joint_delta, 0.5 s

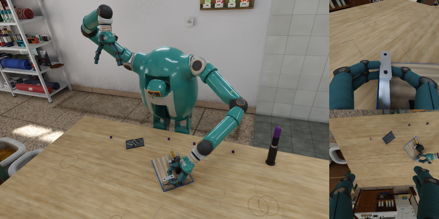R joints -26 146 87 97 -52 100 151, 344 -160 542, 26 0 -96, 0 100 0, 126, tips 0 -75 146, 12 74 147, -12 74 147. L joints 44 60 -48 84 104 -31 45, 576 234 55, 50 -61 -62, -77 -64 1, 16, tips 0 19 130, 12 -14 131, -12 -14 130. Torso joints 477. Base. Camera 1221 555 906, -77 -37 -53, -38 92 -9

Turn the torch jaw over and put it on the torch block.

L492493509491510498481485t500494497i500506497m500506497 B500500500
